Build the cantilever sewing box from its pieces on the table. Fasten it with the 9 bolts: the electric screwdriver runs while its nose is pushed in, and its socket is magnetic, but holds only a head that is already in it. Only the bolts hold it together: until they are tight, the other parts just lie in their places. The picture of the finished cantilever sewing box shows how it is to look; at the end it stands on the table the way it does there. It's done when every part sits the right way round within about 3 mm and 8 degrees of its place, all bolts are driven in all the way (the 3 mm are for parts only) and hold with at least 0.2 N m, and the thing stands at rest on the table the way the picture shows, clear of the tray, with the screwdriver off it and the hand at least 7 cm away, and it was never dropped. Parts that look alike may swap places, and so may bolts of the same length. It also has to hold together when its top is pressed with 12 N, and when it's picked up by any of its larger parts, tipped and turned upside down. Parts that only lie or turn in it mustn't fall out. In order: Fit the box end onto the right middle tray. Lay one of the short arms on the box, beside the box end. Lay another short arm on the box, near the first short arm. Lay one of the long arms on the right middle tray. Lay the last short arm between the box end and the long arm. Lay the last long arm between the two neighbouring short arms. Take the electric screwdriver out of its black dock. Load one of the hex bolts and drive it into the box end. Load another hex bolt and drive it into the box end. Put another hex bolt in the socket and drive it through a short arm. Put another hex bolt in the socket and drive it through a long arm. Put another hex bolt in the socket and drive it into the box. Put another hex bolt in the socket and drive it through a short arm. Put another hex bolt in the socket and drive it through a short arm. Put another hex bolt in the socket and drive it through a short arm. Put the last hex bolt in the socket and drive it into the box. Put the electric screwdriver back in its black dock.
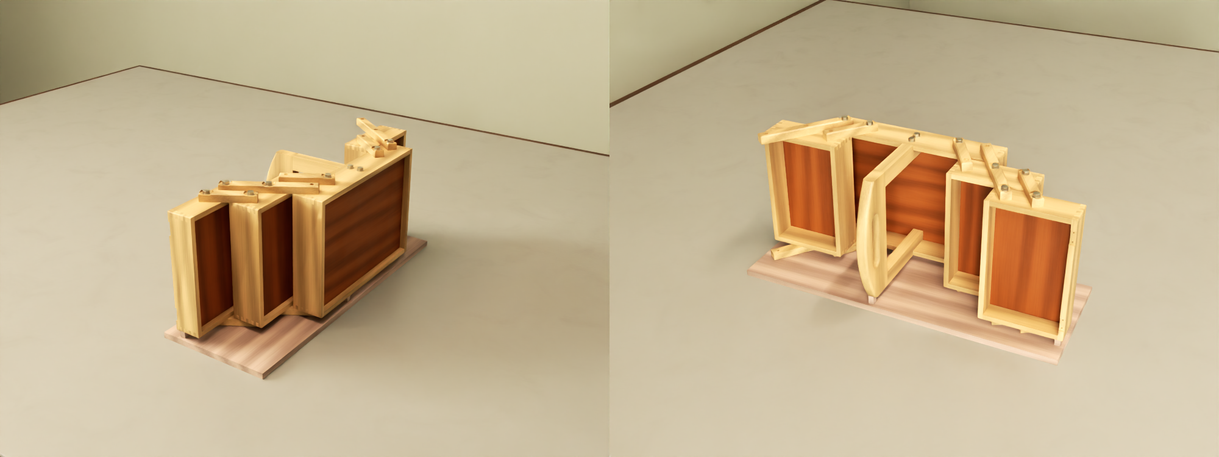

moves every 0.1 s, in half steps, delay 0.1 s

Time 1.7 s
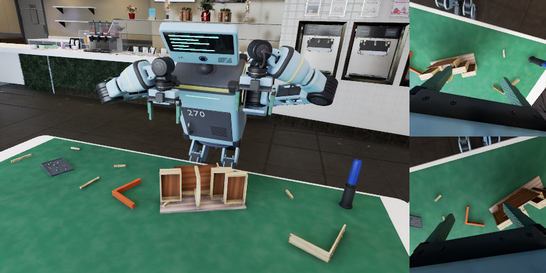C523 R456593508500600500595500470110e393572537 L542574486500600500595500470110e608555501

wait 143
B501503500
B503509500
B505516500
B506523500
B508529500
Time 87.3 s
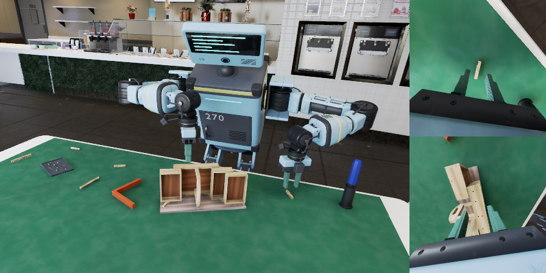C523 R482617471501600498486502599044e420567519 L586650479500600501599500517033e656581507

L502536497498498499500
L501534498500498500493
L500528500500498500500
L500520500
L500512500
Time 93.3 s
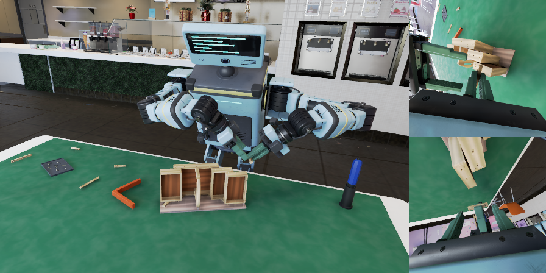C523 R534605461568573510498489599064e443582508 L537610461427568506569572509008e646578494

R523522502498500499500
R520520502
R517516504
R510512502
R504508501
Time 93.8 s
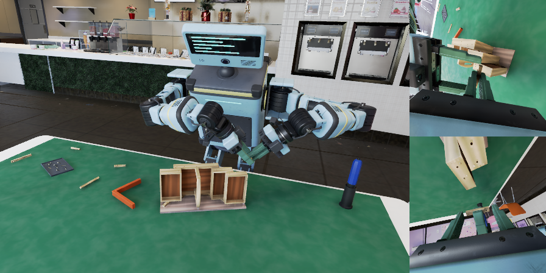C523 R539610461568573509498490599064e446584508 L537610461427568506569572509008e646578493

R503504500
hold
hold
R498500499500500500460
R498500499500500500460
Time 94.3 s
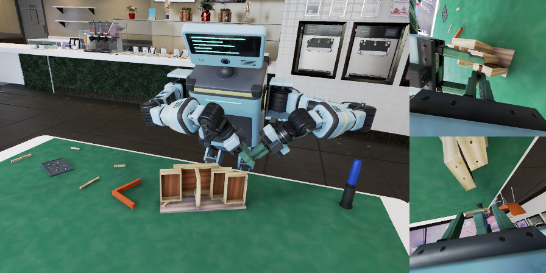C523 R539610461568573509498490599059e446585508 L537610461427568506569572509008e646578493

R500500500500500500460
R500500500500500500490 L499500502
R500500500500500500490
R500500500500500500490
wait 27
L500500500500500500516
hold
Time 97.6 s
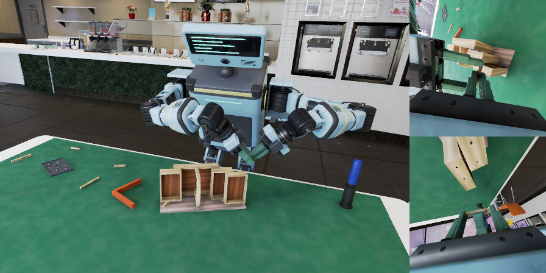C523 R539610461568573509497489599052e446585508 L537610461427568506569572509008e646578493

hold
hold
hold
L508490499
L521480498
L542468495499500494504
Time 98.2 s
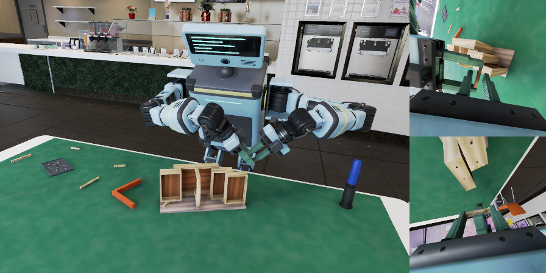C523 R539610461568573509498489599052e446585508 L539609461427568506569572509024e647578495

L559462492499500487505
R492502504497494505500 L565468487498500474500e509474511
R480506508491488513500 L566480482497500462504
R463512515481478523500 L565488480498500454500
R448518522476468534500 L566490478497500452503
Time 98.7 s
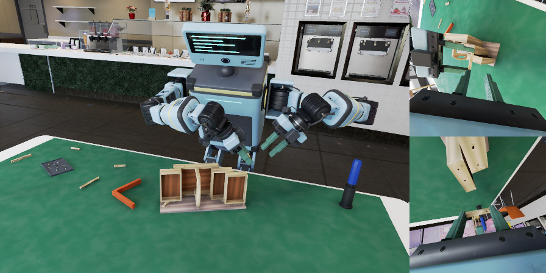C523 R536611462562578510492494599052e445582508 L555601458444583504583556508033e648572496

R440514524474462541500 L568488479495500451500
R435512520476460542500 L568488479497500449503
R430508517479462541500e488454504 L565488480495500451500e477470481
R428504513481462541500 L563486480496500453500
R426500512484464540500 L551488487498500464500
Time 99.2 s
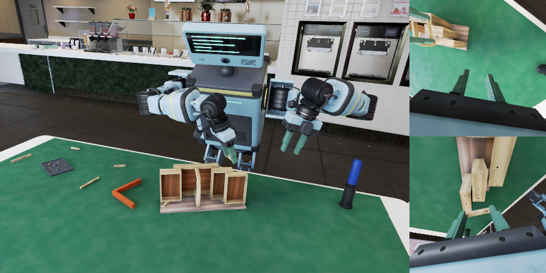C523 R518615468527596506457507590052e441571509 L573598452485599501599515507039e643565492

R430500510487468540500 L534492490497500476500
R448514505491476530500 L516496494498500486500
R471528504496486517500 L504498498499500494504
R486532502497494508500e497504500
R497526500
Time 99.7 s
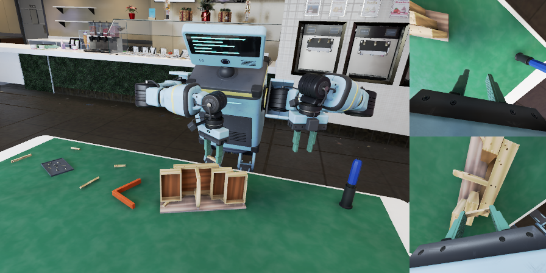C523 R505619470501600500437500578052e439568510 L579596451500600500600500507043e641563491

R500516500
hold
hold
L500500500500500500503
L500500500
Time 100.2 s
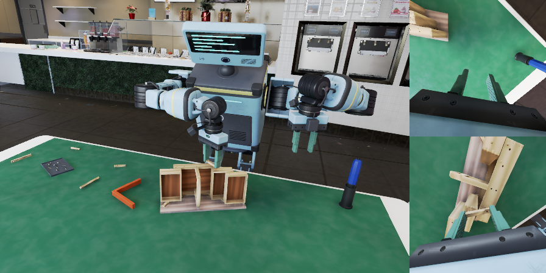C523 R505621470500600499437501577052e439568510 L579596451500600500600500507043e641563491

L500500500500500500496
hold
hold
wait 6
R501502498
R503512500502502501500
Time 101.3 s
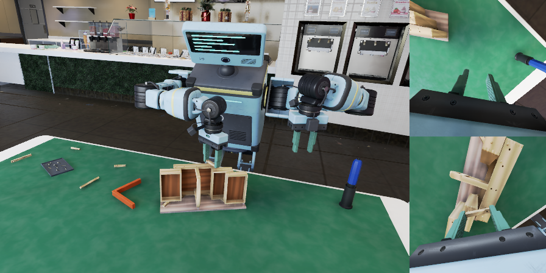C523 R505621470500600499437501577052e439568510 L579596451500600500600500507040e641563491

R503520500
R502516501
R500510500
R500506500
R500506500
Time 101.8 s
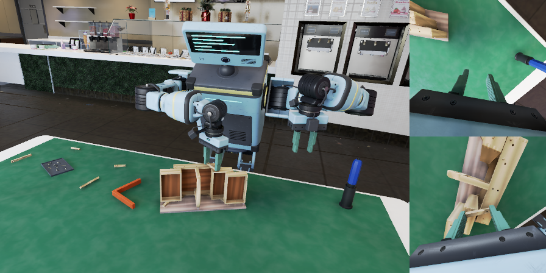C523 R505625470499600500437500578052e439570510 L579596451500600500600500507040e641563491

hold
hold
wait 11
R500502500500500500514
R500502500500500500509
hold
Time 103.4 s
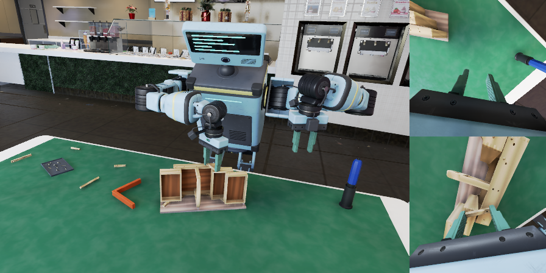C523 R505625470500600500437500578060e439571510 L579596451500600500600500507040e641563491

hold
R500498500
R500490500
R500476500
R500464500
R500464500
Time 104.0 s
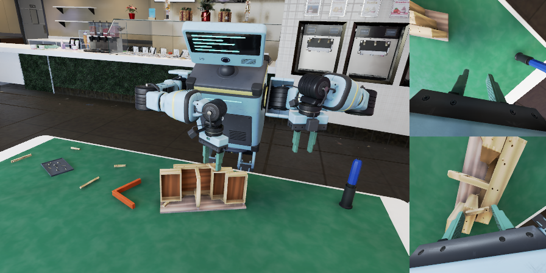C523 R505621470500600500437500578061e439569510 L579596451500600500600500507040e641563491

R502472501
R502484501
hold
hold
hold
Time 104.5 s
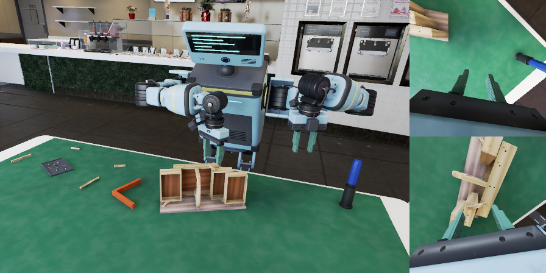C523 R505617470500600500437500578061e439567510 L579596451500600500600500507040e641563491

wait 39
R498500499500500500497
R488498506500502500500
R471496517500504500492
R446490528500508500500e445490523
R425484538500512500493
R413482544500512500500
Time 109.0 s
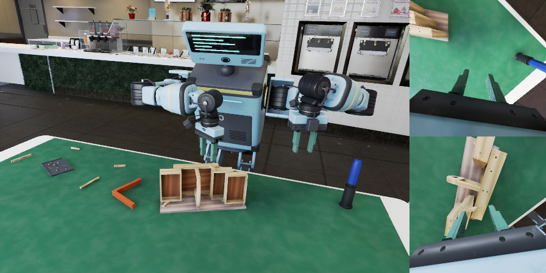C523 R497615474500600499441500581044e428565515 L579596451500600500600500507040e642562491

R414486547503512500497e417492549
R415494548503514500500
R416508547502514501500
R416522547500512500500
R416534547500512500500
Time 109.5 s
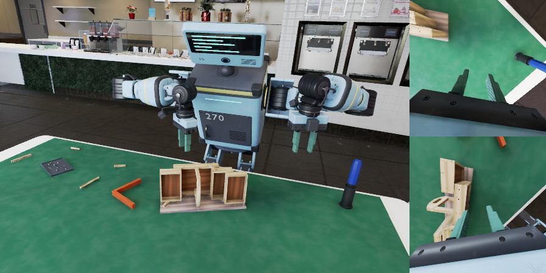C523 R474614487500600500451500587040e407567530 L579596451500600500600500507040e641563491

R416538544502512501500e436520570
R417538542502512501500
R419540543500512500500
R419542546502512501500
R418538545502514501500
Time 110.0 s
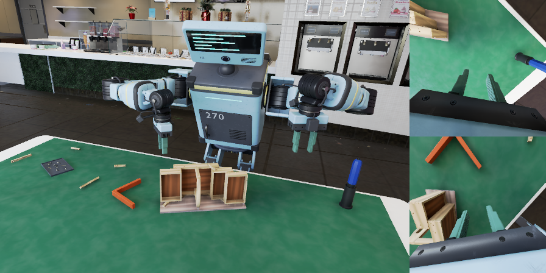C523 R451625499500600500462500592040e391573551 L579597451500600500600500507040e642562491

R418538545500514500500
R418538545500512500500e468510592
R418538545500512500500
R417536542500512500500
R416538544502512501500
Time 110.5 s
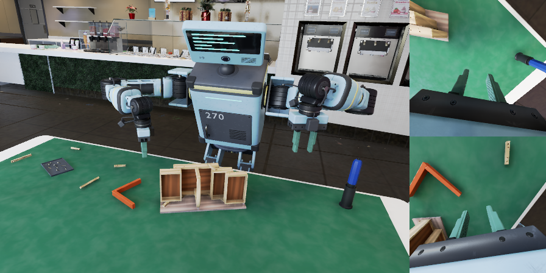C523 R428635511500600500473500596040e383577576 L579596451500600500600500507040e642562491

R416538544502512501500
R418538545500512500500
R419536543499512502500
R421534543500512500500
R437526534500510500500
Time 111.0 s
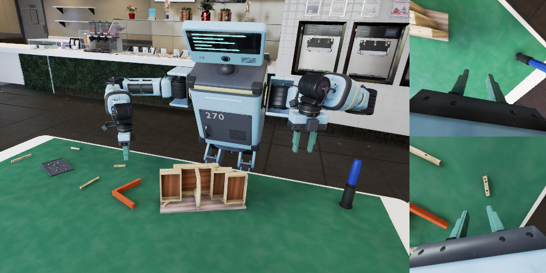C523 R406645523500600500484500599040e382578597 L579596451500600500600500507040e642562491

R460518523500506500500
R480510511
R493502503499502502500
R500500500
hold
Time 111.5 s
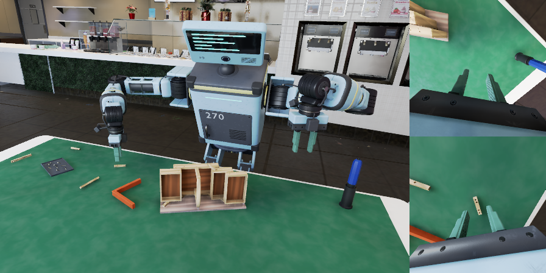C523 R398648527500600500489500599040e382578602 L579596451500600500600500507040e642562491

hold
hold
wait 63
R500500500502500501497
R500502500501500506507
R500508500498498513504
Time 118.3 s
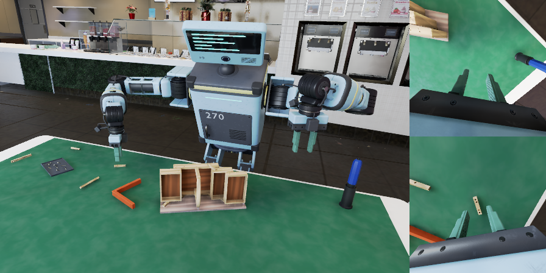C523 R398649527498600500489500599040e382578601 L579596451500600500600500507040e642562491

R502514501497496525500
R502520501495494535500
R501522498494494540494
R502522497494496537500
R502522497496496527494
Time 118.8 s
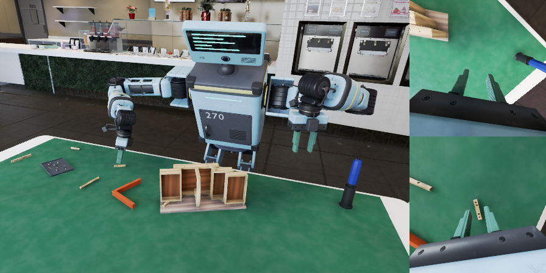C523 R399653527472596496484500599028e382581596 L579596451500600500600500507040e642562491

R502522501498498513500
R500518500
R500514500
hold
R500502500500500500494
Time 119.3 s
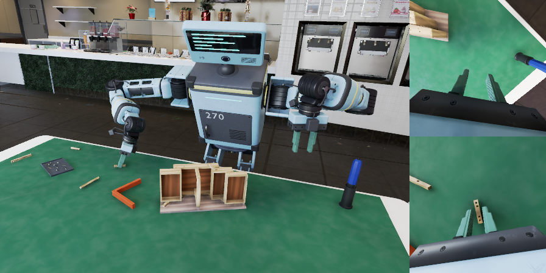C523 R399658527463593494483500599022e382583593 L579596451500600500600500507040e642562491

hold
R500500500500500500494
hold
R500500500500500500497
hold
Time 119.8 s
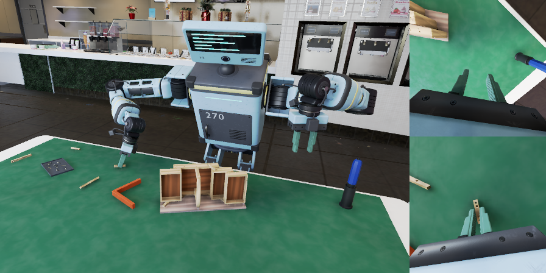C523 R399658527463593494483500599009e382583593 L579596451500600500600500507040e642562491

hold
hold
R500500500500500500497
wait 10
R500494500
R500478500
R500454500
R501428498501498498500
R511416491503496492500 L494498501500502503500
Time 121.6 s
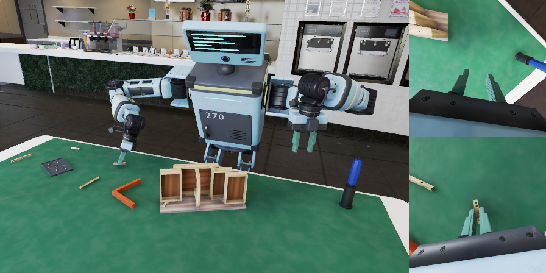C523 R399648527464593494483500598009e382580596 L579596451500600500600500507040e642562491

R529420476503492482500 L476496503499504509500
R545428460503488471500 L455492505493506517503
R555434448505484462500 L428484509488510528500
R563436441505482457500e499482448 L409478512486514537504
R566438441504482456500 L399476515484516540500
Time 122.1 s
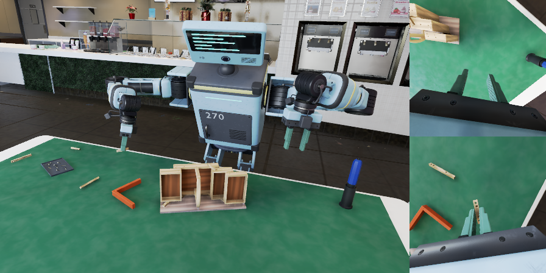C523 R410630517487599494473502596009e382576588 L567594452484599494599516500046e641562490

R566438441502482455500 L396476516483516542500
R566438444501482457500 L396478516483514542500
R564434442498482457500e506488446 L398474514481514541505
R566434444496482456500 L396472516480514540500e485508487
R563432444495482455500e512494445 L399470515480512540503
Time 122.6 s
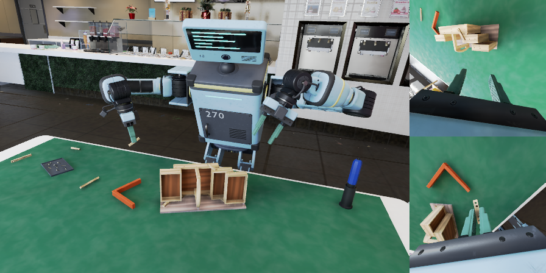C523 R429611500532595497459517590009e383574572 L537587457445582483583552480051e638564487

R563430444495482455500 L398466517477512540500
R563430441492484455500 L398466517474512541500
R563438444492486455500 L399474515475510539500
R563432441489486456500e521504442 L400468514474508541505
R562430443489486456500 L402468515474508541500
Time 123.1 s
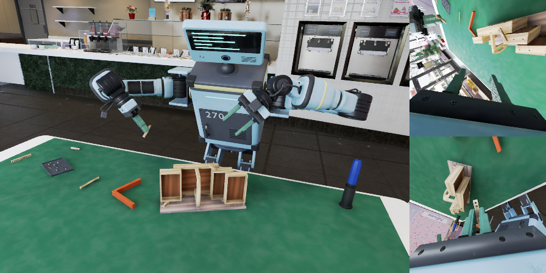C523 R445594486565576499457538582009e388574557 L512579460421556475561569461059e629566481

R560428445489488456500 L404470516474508538500
R558428445488490458500 L403468517473506539500
R555434446488490458500 L404470519473504539505
R554434447487492459500e535514446 L410468518474504538500
R550440452487494462500 L419470514476502534500e419574480
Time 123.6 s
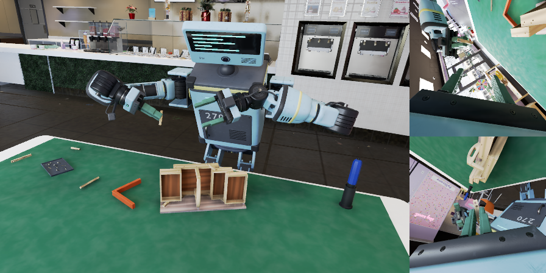C523 R462573470591541501471563571009e397577540 L484570466405515472530573438064e610581471

R537456465491496472500e534526458 L443478509483500525500
R522474479494498484500 L467486506489500516500
R508492491497500493500
Re505508496 L497498500
hold
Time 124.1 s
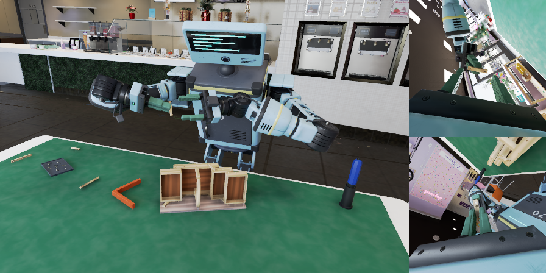C523 R467566465596528502479571567009e402581534 L475567467404500471520570432064e601589470

hold
hold
hold
hold
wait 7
L497500498
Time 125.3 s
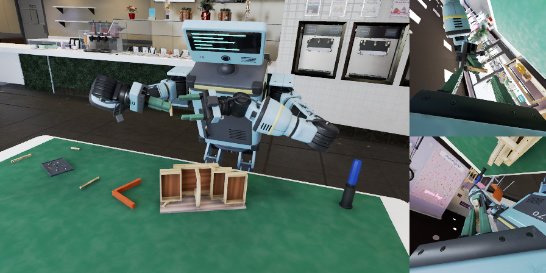C523 R467567465596528501479571567009e403582534 L475567467404500471520570432064e601589470

L491500496
L482500495
L474500492
L471500489
L474500492
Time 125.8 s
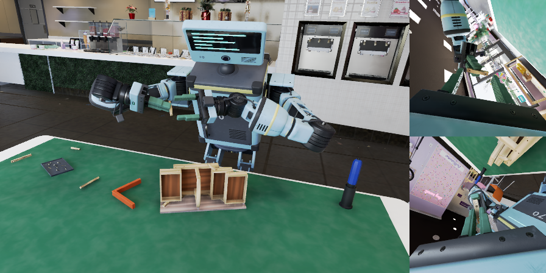C523 R467567465596528501479571567009e403582534 L470567465404500471520570432064e596589470

L480500493
L488500496
L494500498
hold
hold
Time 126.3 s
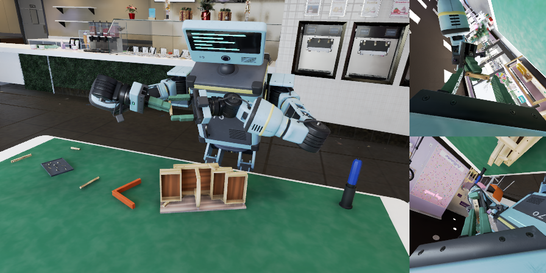C523 R467567465596528501479571567009e403582534 L467567464404500471520570432064e593589469

L500500500500500500460
L500500500500500500460
L500500500500500500460
L500500500500500500490
L500500500500500500490
L500500500500500500490
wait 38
R500500500501500498515
hold
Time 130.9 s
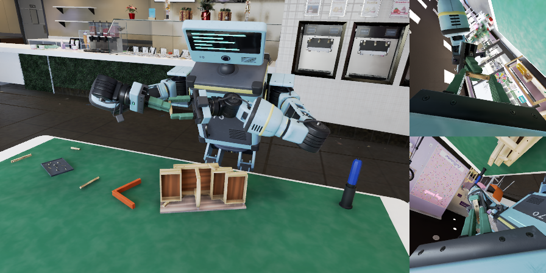C523 R467567465596527501479571568014e403582534 L467567464404500471520570432052e593589469

R500500500500500500500
hold
R496498499
R478494500
R460492499502500501500
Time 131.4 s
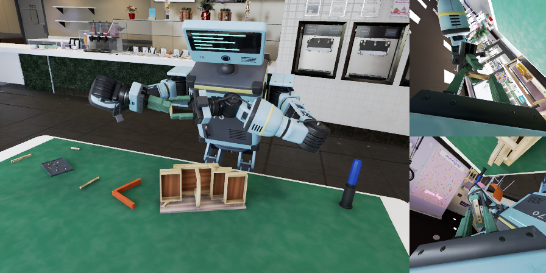C523 R466566465596527502479571568024e402582534 L467567464404500471520570432052e593589469

R443504497513506506505
R437520495525514513507 L503502500498500499500
R446546494540522520500e481482521 L510508500500500490500
R457568492549530524506 L522514500500500478500
R460576491553536525500 L537524499502502465500
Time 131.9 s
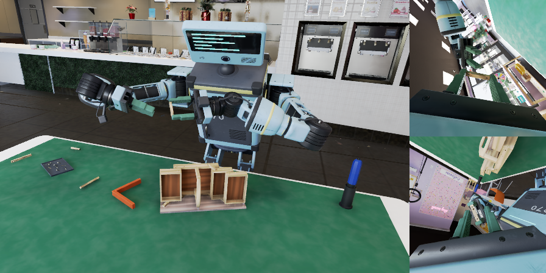C523 R451575463591541496483546587037e399578538 L469569464405507471526568432052e596584469

R459576493552538524503 L550530498502502455500e551384507
R456578496551542525500e483490525 L558538497504502449500
R452578498551544525500 L561544496503504446500
R444574503549544524500 L562552499505506447500
R442580506548546522500 L562564499505506447500
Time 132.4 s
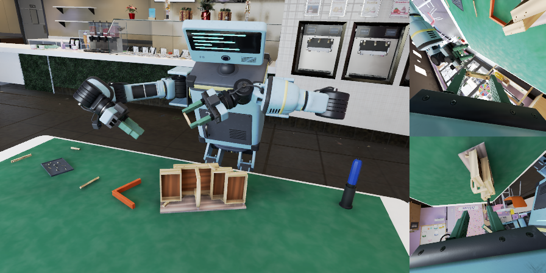C523 R439596463576564488516499599040e394577545 L485580463417549475551552432052e607558472

R441572508544548521500e486490524 L562560499505508447500
R440570512541548521500 L562560499508508447500
R441568515538550522500 L563560500508508447500
R439570521538552522500 L565562501508510450500
R434564525537554521500 L565558501508512450500
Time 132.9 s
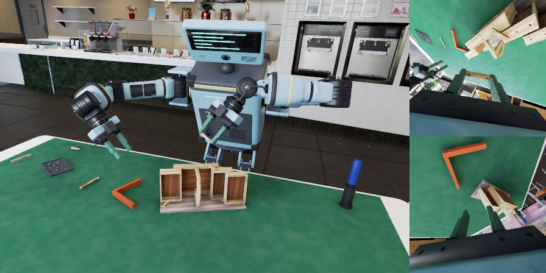C523 R422615466555582486561472574040e391576551 L502596463447583484565528430052e608552474

R433560529535554520500 L568556501508512450500
R432560531532554520500e487494525 L567556502511512449500
R431562532528556522500 L565554501510510451500e473496496
R429560536526556523500 L560552501510510454500
R429554539524558522500 L552546499510508461500
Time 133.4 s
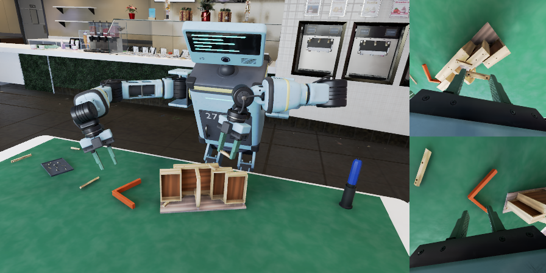C523 R403631475530595489593473524040e387575558 L520610463488599496565505424052e603551473

R429556546524560522500 L534554500507506473500
R429552550523560523500 L518548498502504487500
R429550553520558524500 L507536500
R431546550516556523500 L502522501
R448536537509542518500e496500517 L499510502
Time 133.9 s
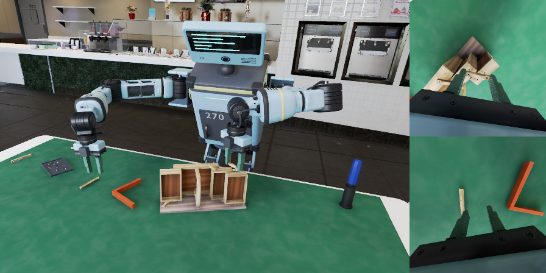C523 R383647489504600499593496463040e385577565 L525621464501600500562499422052e600555471

R467524523505528513500
R486510510503514507500
hold
hold
hold
hold
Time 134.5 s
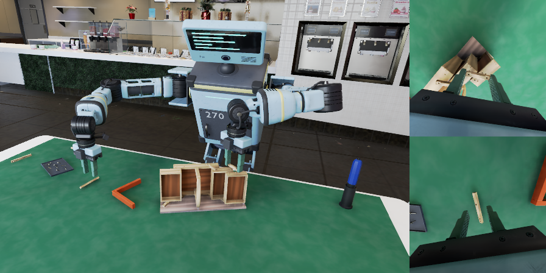C523 R380649491500600500590500455040e385577566 L525621464501600500562499422052e600555471

R500500500
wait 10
L498506499
L497514498
L497516498
L500512500
L502508501
